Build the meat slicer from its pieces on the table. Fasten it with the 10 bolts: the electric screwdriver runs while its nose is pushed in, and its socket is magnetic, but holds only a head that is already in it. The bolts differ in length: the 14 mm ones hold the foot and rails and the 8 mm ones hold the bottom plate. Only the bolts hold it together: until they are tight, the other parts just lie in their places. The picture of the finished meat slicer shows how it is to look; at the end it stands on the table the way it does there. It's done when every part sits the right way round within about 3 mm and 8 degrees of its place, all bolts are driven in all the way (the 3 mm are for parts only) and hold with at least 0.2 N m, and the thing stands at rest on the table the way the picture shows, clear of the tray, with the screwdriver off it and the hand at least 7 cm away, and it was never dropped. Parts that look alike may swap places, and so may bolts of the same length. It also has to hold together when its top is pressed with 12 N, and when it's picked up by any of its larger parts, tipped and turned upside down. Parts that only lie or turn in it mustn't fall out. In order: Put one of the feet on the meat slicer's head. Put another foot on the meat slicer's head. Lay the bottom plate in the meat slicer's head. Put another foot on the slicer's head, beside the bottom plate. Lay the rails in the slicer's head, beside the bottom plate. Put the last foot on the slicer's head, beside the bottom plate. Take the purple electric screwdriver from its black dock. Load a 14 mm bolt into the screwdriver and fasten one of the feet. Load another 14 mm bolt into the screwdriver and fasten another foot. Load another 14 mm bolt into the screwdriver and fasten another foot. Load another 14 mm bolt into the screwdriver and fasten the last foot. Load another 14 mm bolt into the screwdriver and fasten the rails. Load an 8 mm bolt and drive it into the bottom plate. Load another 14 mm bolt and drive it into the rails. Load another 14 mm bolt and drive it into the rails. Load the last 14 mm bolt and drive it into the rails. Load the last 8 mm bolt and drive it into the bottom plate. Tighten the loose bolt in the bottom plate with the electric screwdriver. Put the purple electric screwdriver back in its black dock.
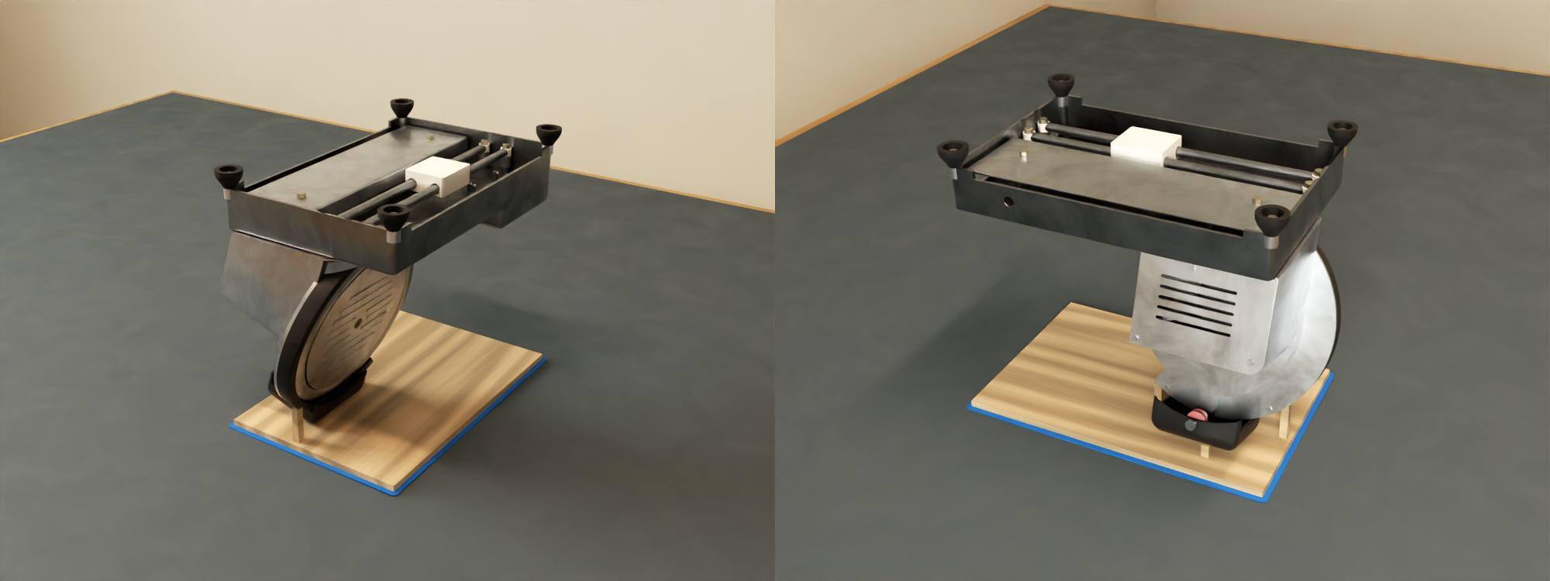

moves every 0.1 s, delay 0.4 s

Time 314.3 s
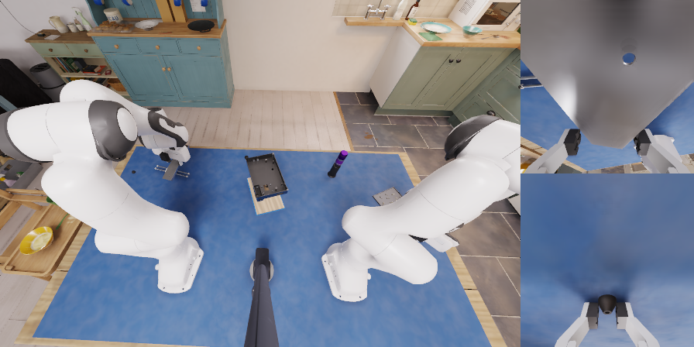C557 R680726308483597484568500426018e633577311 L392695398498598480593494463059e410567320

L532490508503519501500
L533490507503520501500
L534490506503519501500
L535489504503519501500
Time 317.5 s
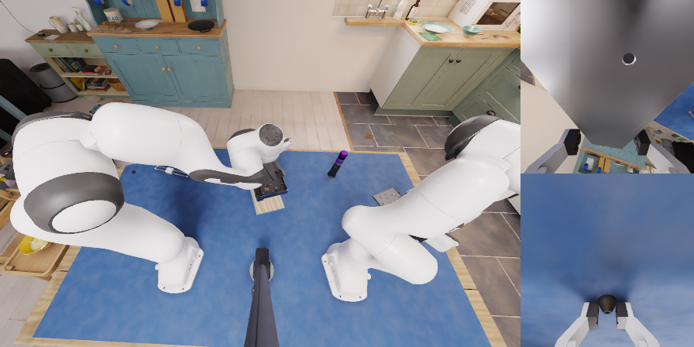C557 R680726308483597484568500426018e633577311 L511663377501590543411521458059e426563296

hold
L500502500
hold
hold
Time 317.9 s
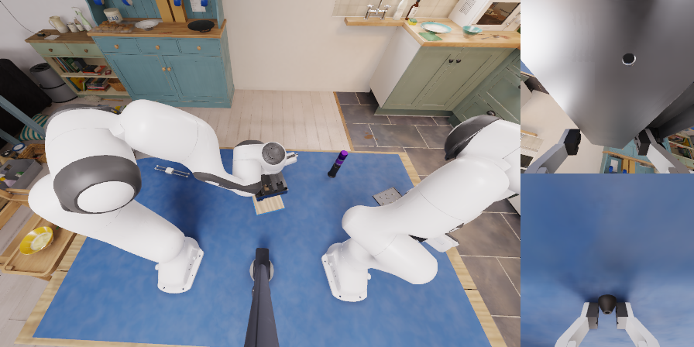C557 R680726308483597484568500426018e633577311 L517674373507589546405520475059e430564304

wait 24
L499500500
L499501501
L499502501
L499504501
L500505500
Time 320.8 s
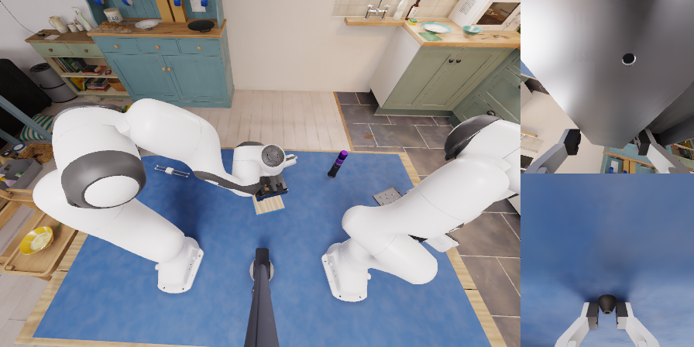C557 R680726308483597484568500426018e633577311 L517676373507589546405520475059e431565305

L500506500
L500506500
L500507500
L500506500
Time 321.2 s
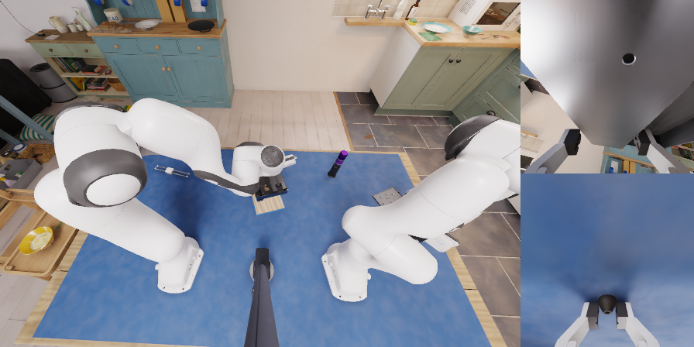C557 R680726308483597484568500426018e633577311 L516677374507589546405520475059e431565306

L500504500
L500502500
L500502500
hold
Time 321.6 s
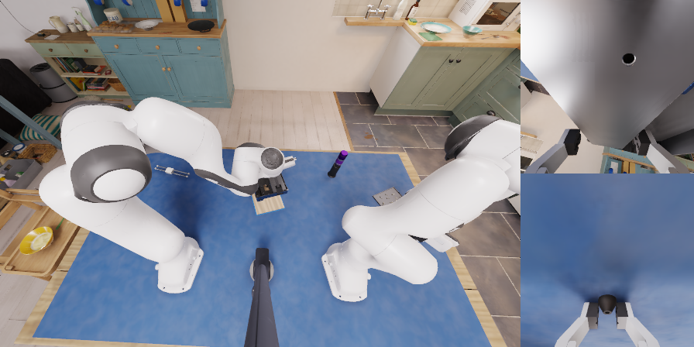C557 R680726308483597484568500426018e633577311 L516679374507589546405520475059e432565308

hold
hold
hold
hold
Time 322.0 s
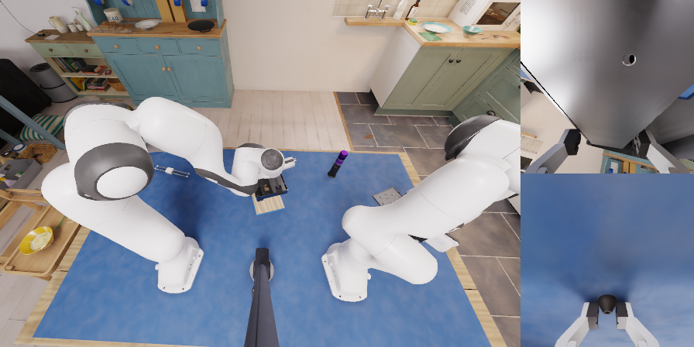C557 R680726308483597484568500426018e633577311 L516680374507589546405520475059e433566309

hold
hold
hold
hold
hold
L500501500
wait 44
L500500500
L500499500
hold
L500499500
hold
L500500500500500500514
L500500500500500500509
hold
hold
hold
hold
R500496500 L500497500
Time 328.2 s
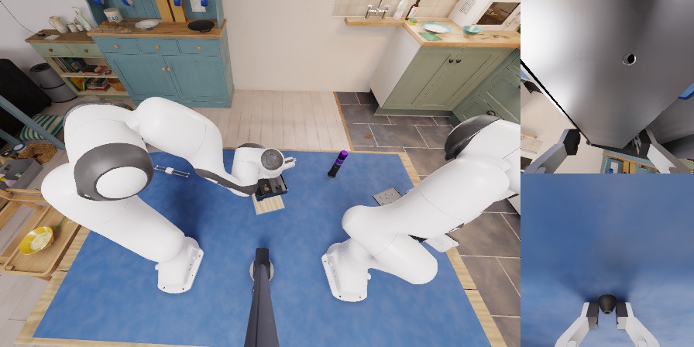C557 R680726308483597484568500426018e633577311 L516680374507589546405520475067e432566309

R500486501501500501500 L500490500
R497474507502499503500 L500486500499500499500
R490465519504497505500 L500486500498500499500
R482464531505496508500 L500488500496498497500
R477468539505496509500 L500489500493496493500
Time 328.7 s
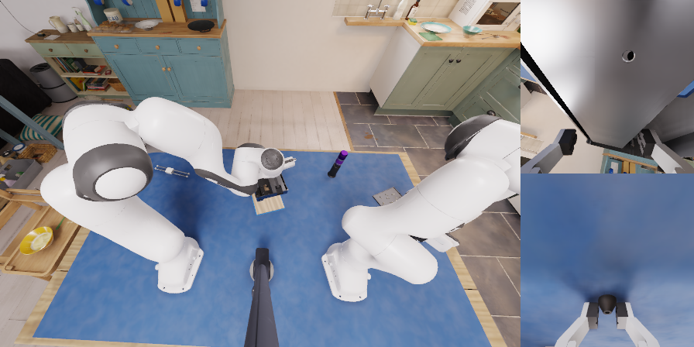C557 R680725308483597485568500426018e632576311 L516679373507589546405520476068e432565309

R473474544505495510500 L500491501490495491465
R472478547506495509500 L499492503488495490500
R471480548506495509500 L500491503488495489500
R468481547506495510500 L499491504488495489500
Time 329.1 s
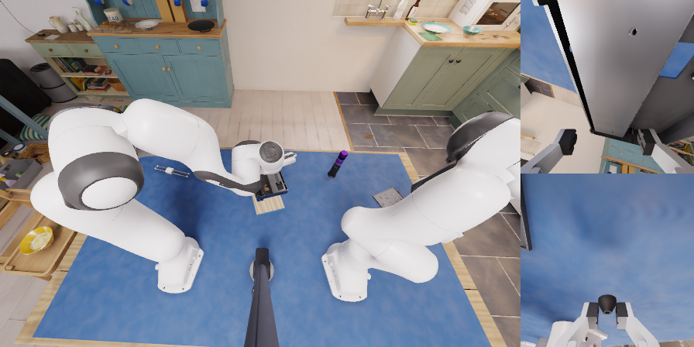C557 R675712317476597490570509429018e622569302 L516674373509590542406522473068e430564304

R466481545506496510500 L499492504489495489500
R463480542506496509500 L498492505488494489500
R461479540507495509500 L498492505488494490500
R458479537507495510500 L499492505488494490500
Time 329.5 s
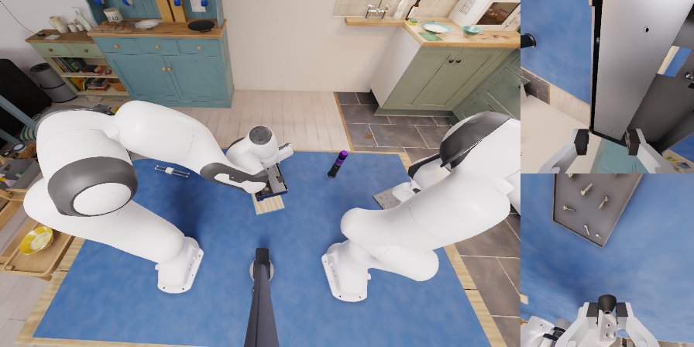C557 R664703336466594495573523436018e614565299 L516670375520594527412530462034e428564302

R457479535506496510500 L498493506488494490500
R455479532506496509500 L498493506488494489500
R453479529506495509500 L498493507488495489500
R451479527506495510500 L498493507488495489500
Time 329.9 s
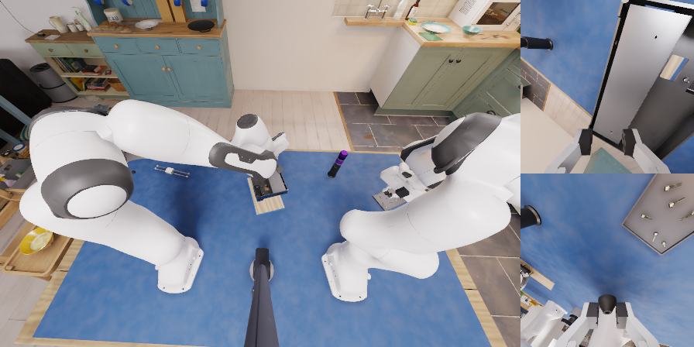C557 R648694353454589500573538443018e609564297 L515667377533593514421535450033e427563300

R450479524506496510500 L498494507488494490500
R449478522506496510500 L498494507488494490500
R448478519506495509500 L498493507488495489500
R447479517506495509500 L497493507488495489500
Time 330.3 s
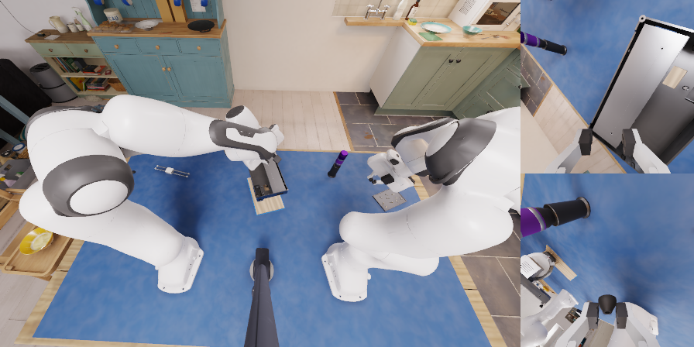C557 R630686365444583503571551451018e603563294 L515664379547588501431537438033e426563301

R447479515507496509500 L498493507488495489500
R446478514507496510500 L498493507488495489500
R446478512506495510500 L498493508487495489500
R445479509506495509500 L499492508488495489500
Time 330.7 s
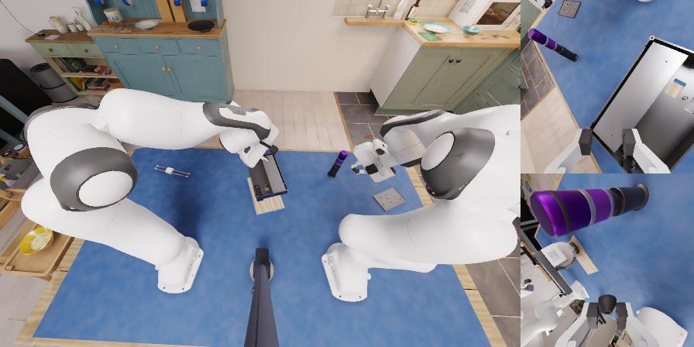C557 R609677374433574505567563461018e599562290 L514661382560579491442535426033e426563303

R445479508506496509500 L499493507488495489500
R445479507506496509500 L499492507488495489500
R445480505506495510500 L501492507488495489500
R444480504506495510500 L502491506488495489500
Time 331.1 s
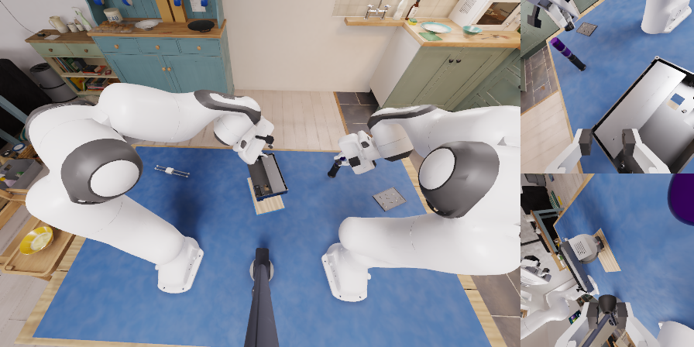C557 R587668379424565507560574471018e596562286 L513658385572567483453529417033e425564306

R444480503506496509500 L504492505488495489500
R445479502506496509500 L506492503488494489500
R445479502506496509500 L509493501489495490500
R445480502506496509500 L511494498492497493500
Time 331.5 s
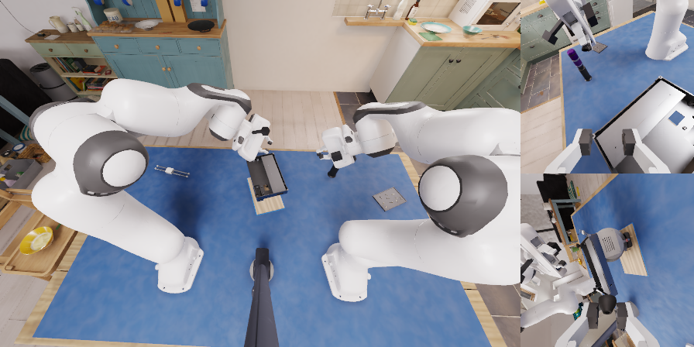C557 R564660382416554506552583481018e593562282 L513655388583551479464521409033e425564310

R450482502505496509500 L513494497495498495500
R460486502504497507500 L516493495
R473491501503498505500 L514495496
R487496500
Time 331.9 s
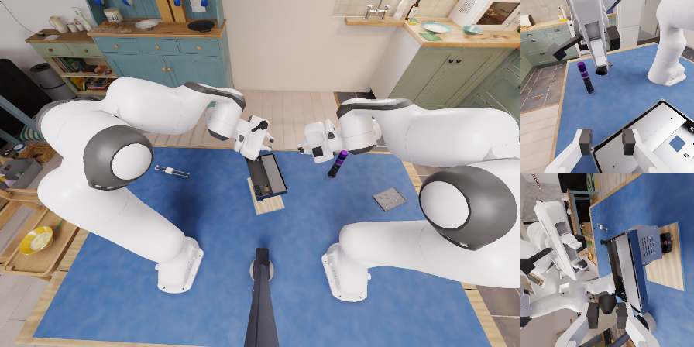C557 R541651383410543505543590491018e592562281 L516652389591535478473510404033e426565313

R497499500
hold
hold
Re504500502
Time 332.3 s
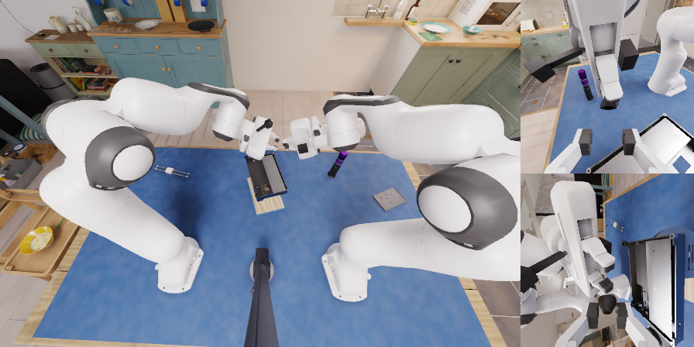C557 R527646383406535503535594498018e591562284 L522650387592532478474508404033e427565313

hold
hold
hold
hold
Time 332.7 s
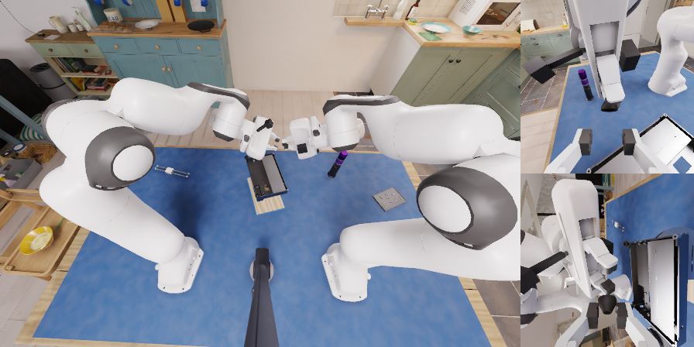C557 R527646383406535503535594498018e591562284 L522650387592532478475508404033e427565313

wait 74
L503499498
L508497496
L511496495
L510496496
L508498497
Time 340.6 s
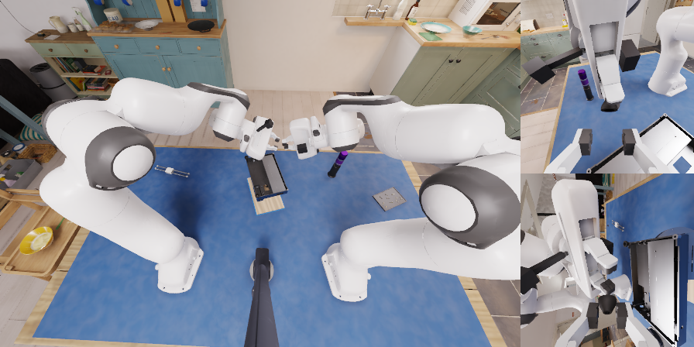C557 R527646383406535503535594498018e592562284 L522650387592532478475508404033e427565313

L505498498
L502499499499500499483
L501499500
L500501500500500500500
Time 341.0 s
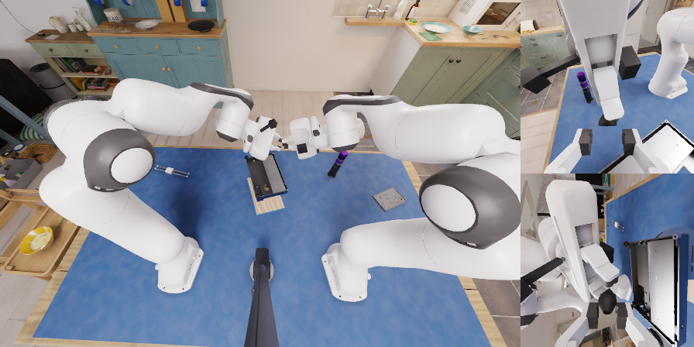C557 R527646383406535503535594498018e592562284 L526648386592532478475508404033e428565313

L500500500
hold
hold
L500500500500500500495
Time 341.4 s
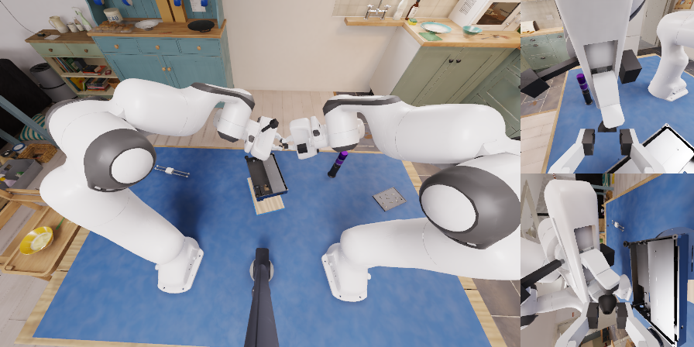C557 R527646383406535503535594498018e592562284 L527648385592531478475507404020e428565313

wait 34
R500500500500500500516
hold
hold
hold
R502499500 L498501501
R509496500 L491503503
R519493500 L484506505500500501500
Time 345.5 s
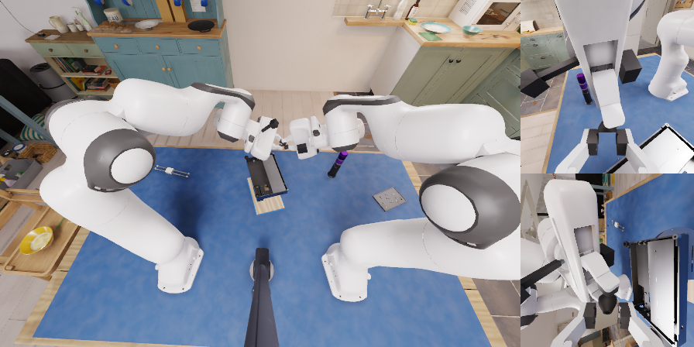C557 R527646383406535503535594498031e592562284 L527648385592532478475508404019e428565313

R528490499 L485506504502500506500
R535487499 L490506503504500512500
R542484499 L494505504505500517500
R547483499 L495507505505500519500
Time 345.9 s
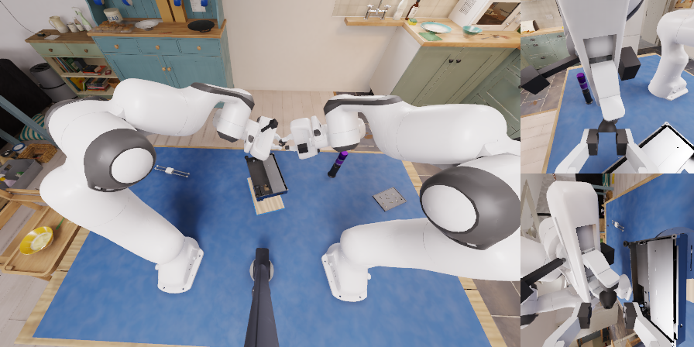C557 R528646383406535503535594498034e592562283 L525649386592532478475508404019e428565313

R549482498 L496507505505500519500
R549482498 L497508505506500519500
R549481498 L497508505506500519500
R549482499 L498508505506500519500
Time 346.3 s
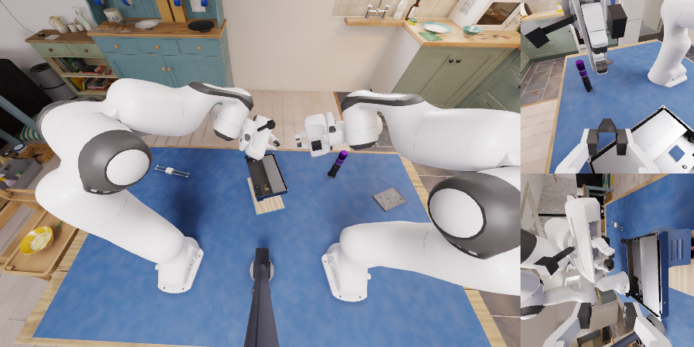C557 R542641383406535504535594498034e594562277 L520651388587545480473508404019e427565311

R549482499 L499508506506500519500
R546484499 L500508506506500519500
R537487499 L500508506506500519500
R526491499 L499508505506500519500
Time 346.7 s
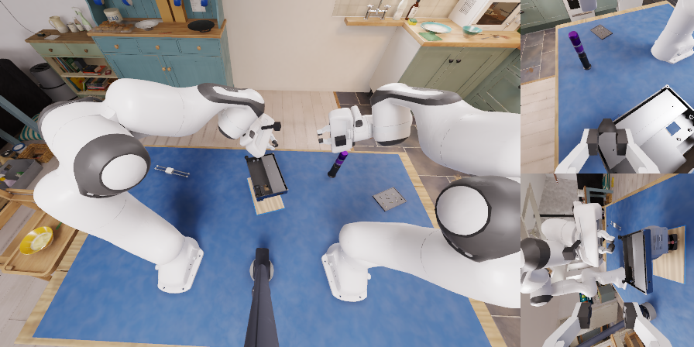C557 R562633382406535504535594498034e596563273 L519654390571568484471507405019e427565309

R513495500 L500508505506500518500
R505498500 L500508506505500518500
L500508506505500519500
L500507506506500519500
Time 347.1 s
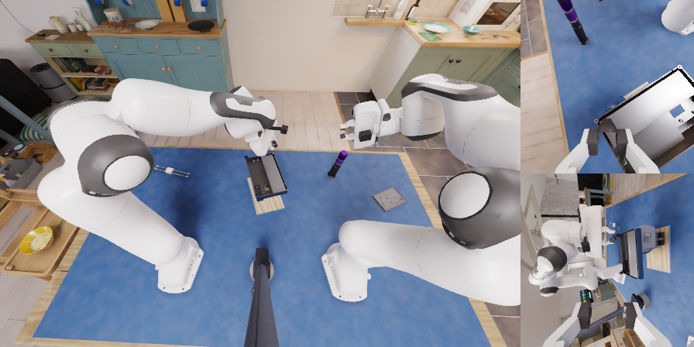C557 R581626381406535504535594498034e598563273 L518658392550586490469507405019e429565311

L500507505506500518500
L500508505505500518500
L499508505505500519500
L500508504505500519500
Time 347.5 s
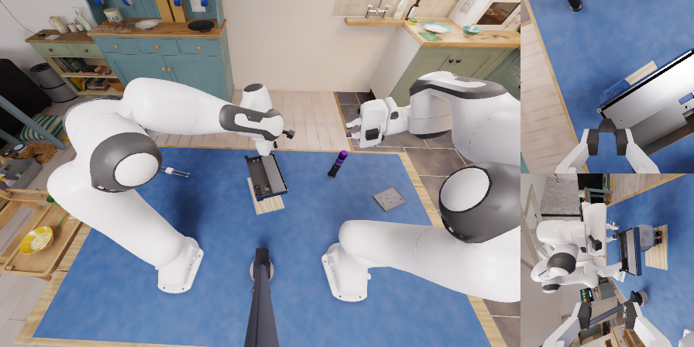C557 R584625381406535503535594498034e598563274 L518661395526596497468505406019e432567314

L500507504506500519500
L499507504506501519500
L499507504505501519500
L499508504505500519500
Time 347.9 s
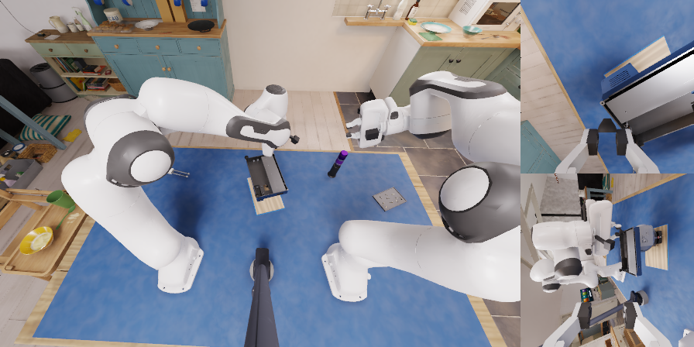C557 R584625381406535503535594498034e598563274 L518664397500600504467504406019e437569318

L500508503505500519500
L500508501505501519500
L499507501505501518500
L499508501504500515500
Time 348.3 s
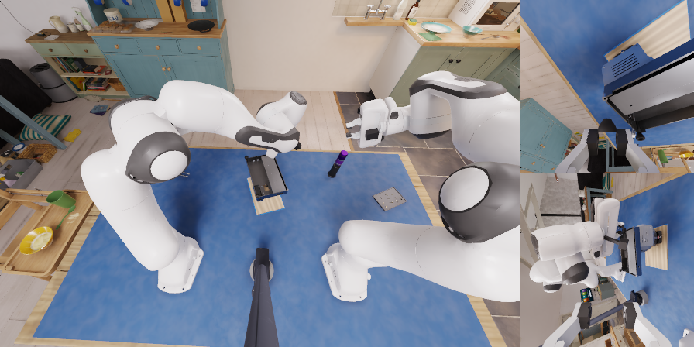C557 R584625381406535503535594498034e598563274 L518667399474596512465502406019e444573322

L500510500503500510500
L500512499
L500509499
hold
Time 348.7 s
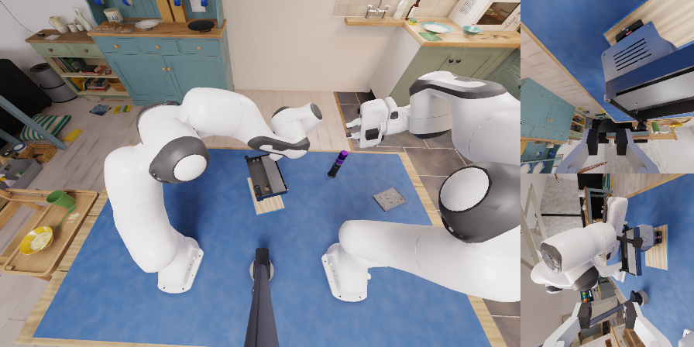C557 R584625381406535503535594498034e598563274 L518670400450585519465500406019e453580326

hold
hold
Re506501497 Le494501508
hold
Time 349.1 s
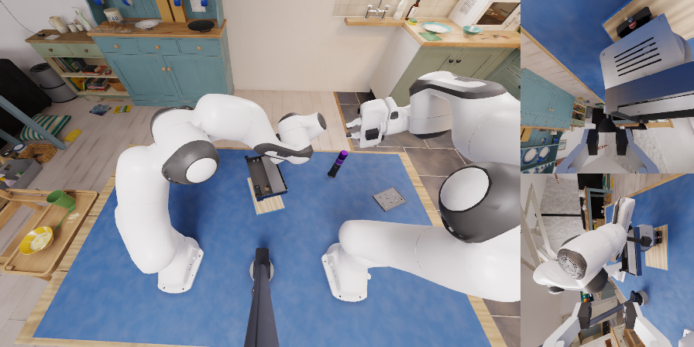C557 R584625381406535503535594498034e598563274 L517674400443579521465500406019e457583327

hold
hold
hold
hold
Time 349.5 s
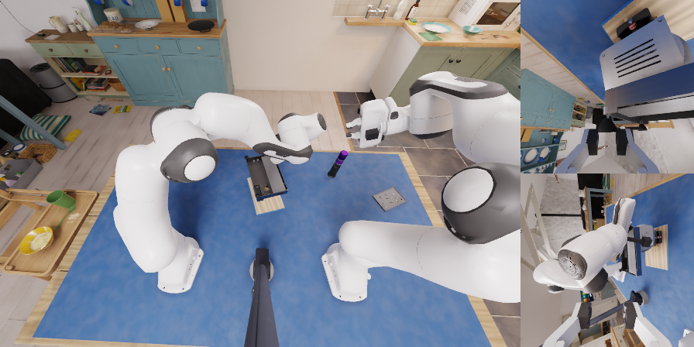C557 R584625381406535503535594498034e599563274 L518674400443580521465500406019e456583328

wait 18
L499502500
L499503500
L499504501
L500503500
hold
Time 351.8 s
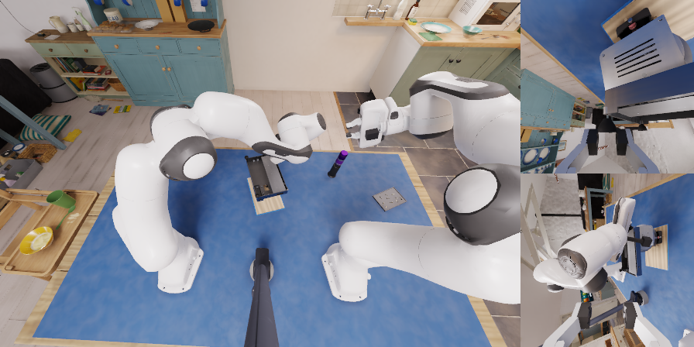C557 R584625381406535503535594498034e600563274 L517674400443580521465500406019e455583329

hold
hold
hold
hold
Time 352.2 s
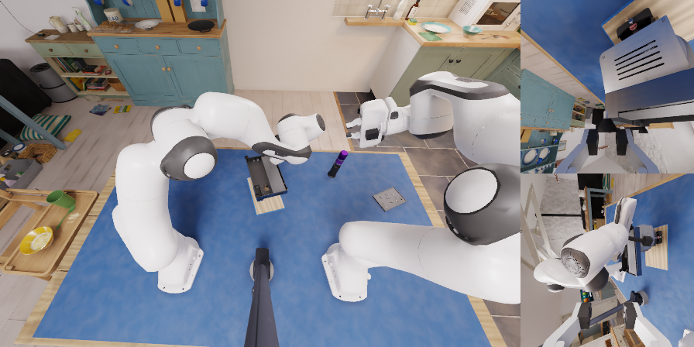C557 R584625381406535503535594498034e600563274 L517675400443580521465500406019e456583330

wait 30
L500500500500500500515
L500500500500500500511
hold
hold
L500499500500500500516
L500493500
L498485501
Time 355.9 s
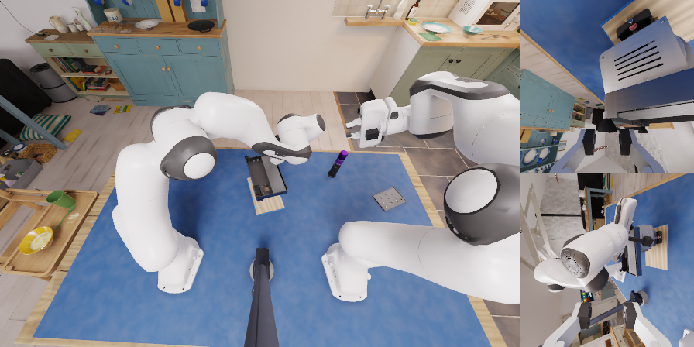C557 R584625381406535503535594498034e600563274 L517675400443580521465500406033e456583330

L488479501499500498500
L474480501499499496500
L459487502498499495500
R500500500 L449498502498499494500
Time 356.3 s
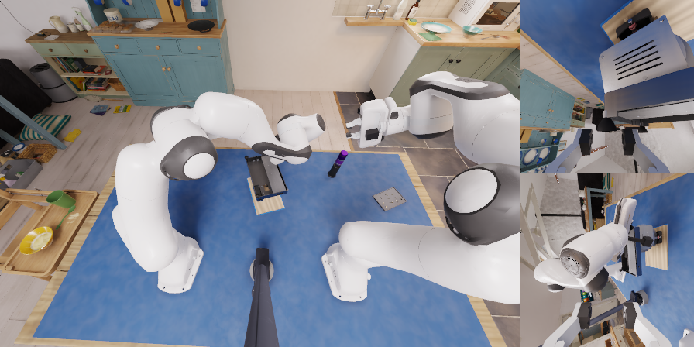C557 R584625381406535503535594498034e600563274 L517675400443580521465500406039e455583329

L443506502498499494500
L443509502498499494500
L444511502497499493500
L444513502497498493500
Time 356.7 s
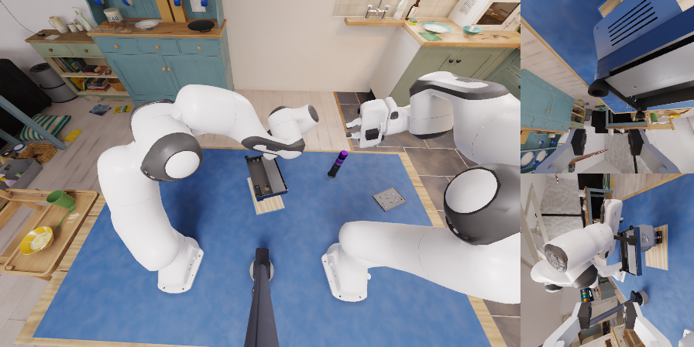C557 R584625381406535503535594498034e600563274 L508667400447582520465500406046e447576325

L445514502498498494500
L445514502498499494500
L445513502498499493500
L444513502498499493500
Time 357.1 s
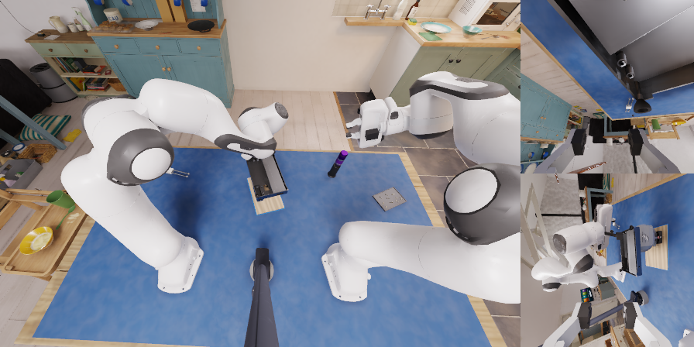C557 R584625381406535503535594498034e600563274 L484671401454587517466500406046e434568317

L445514502498499494500
L445514502498499494500
L445515501498499494500
L445514502498499494500
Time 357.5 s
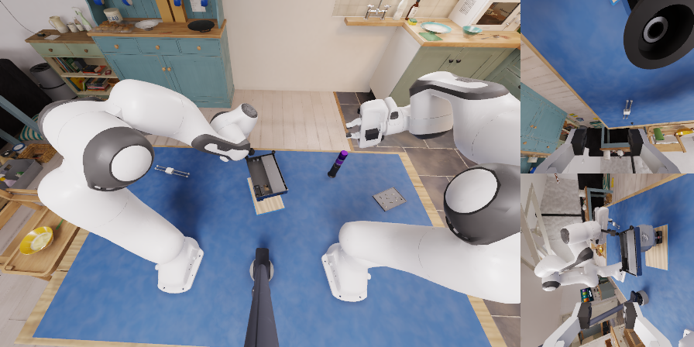C557 R584625381406535503535594498034e600563274 L461677402462591514467501405046e425565312

L445514502498499494500
L445514502498498494500
L445514501498498494500
L445515501498499494500
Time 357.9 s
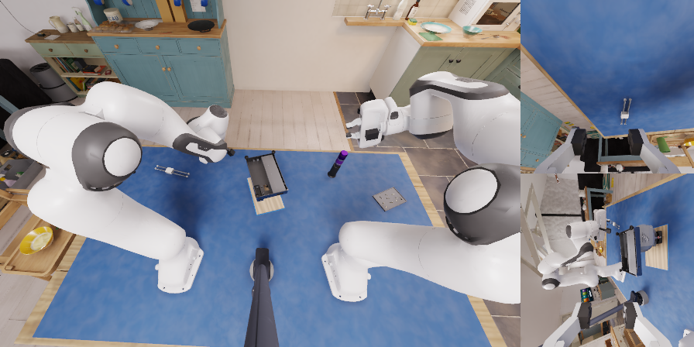C557 R584625381406535503535594498034e600563274 L438682403470595511468501405046e419564309

L445515502498499494500
L445516502498499494500
L446517502499499495500
L447521502499499495500
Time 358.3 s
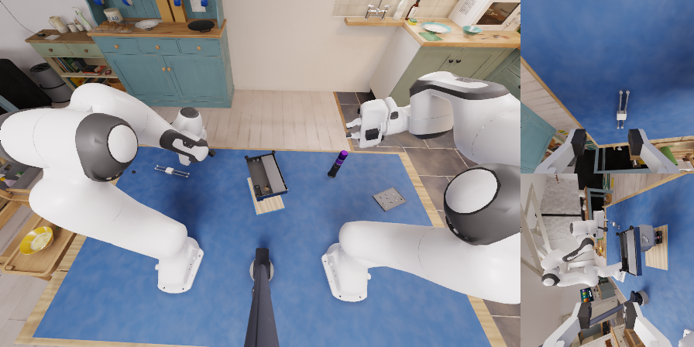C557 R584625381406535503535594498034e600563274 L416688404479597507470500405046e415564312

L451526501498499494500
L454531502498498494500
L462539501498498495500
L471544501499499495500
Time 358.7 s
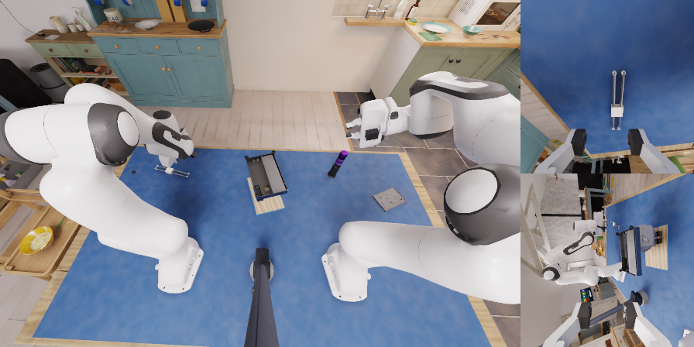C557 R584625381406535503535594498034e600563273 L393695405487599504471500404046e411566319

L485540500499500496500
L495530500
L501516501
hold
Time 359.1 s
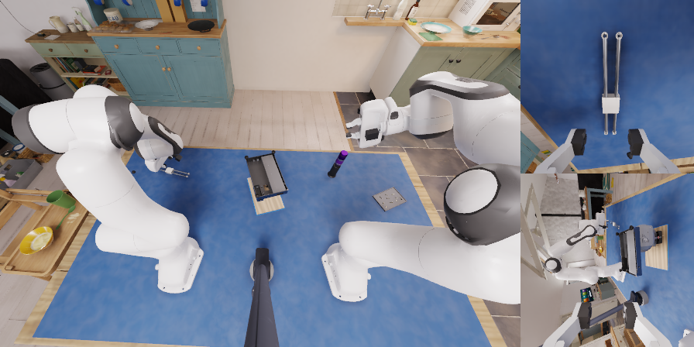C557 R584625381406535503535594498034e600563273 L373707406496600501472500404046e406573333

L501500501
L501500500
Le489499496
hold
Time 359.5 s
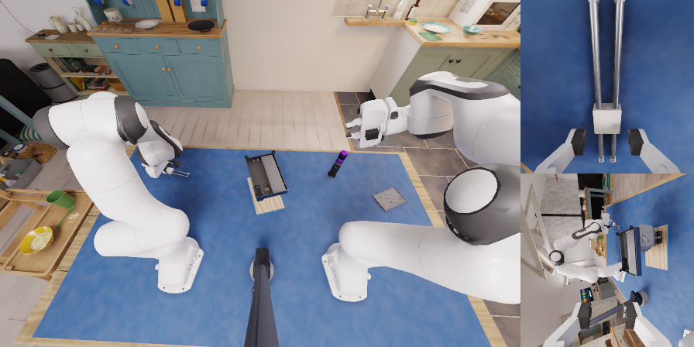C557 R584625381406535503535594498034e600563274 L369721405500600500472500404046e401580342

hold
hold
L499500500
L500500500
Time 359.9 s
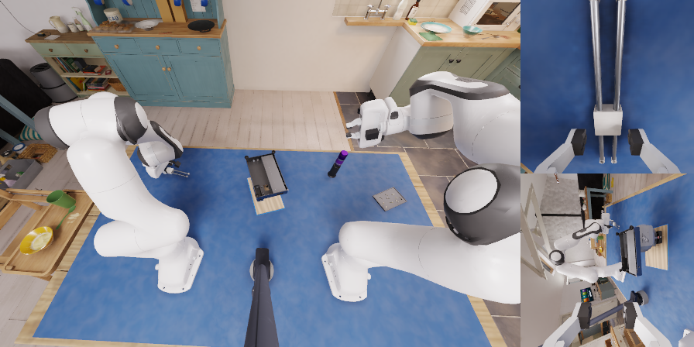C557 R584625381406535503535594498034e600563274 L369721406499600500472500404046e399580342

hold
hold
hold
hold
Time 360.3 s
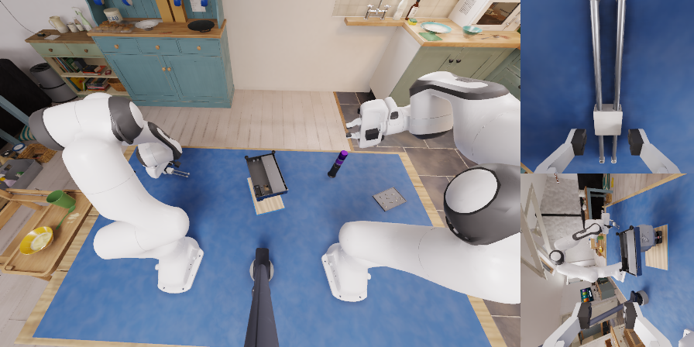C557 R584625381406535503535594498034e600563274 L369721406499600500472500404046e398580342

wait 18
L500505500
L501510499500500499500
L501513498
L500510500
L501507500
L500504500500500500482
hold
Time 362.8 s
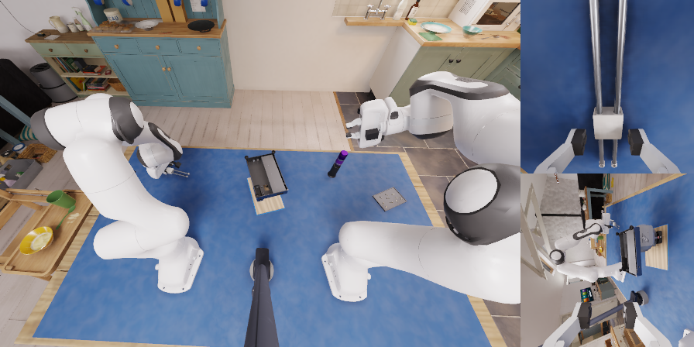C557 R584625381406535503535594498034e600563274 L370723405500600500472500404046e397581343

hold
hold
hold
L501500500500500500494
